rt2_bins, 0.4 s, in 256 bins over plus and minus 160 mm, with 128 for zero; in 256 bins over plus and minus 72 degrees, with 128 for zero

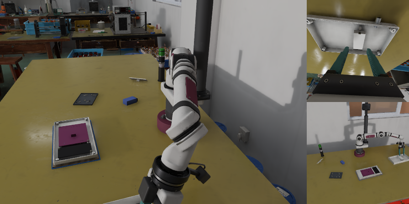R 253 560 845, 34 4 -94, -12 99 0, 57. Camera 314 918 1303, -20 -89 -41, -97 22 0

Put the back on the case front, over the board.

0 128 129 107 129 117 128 72
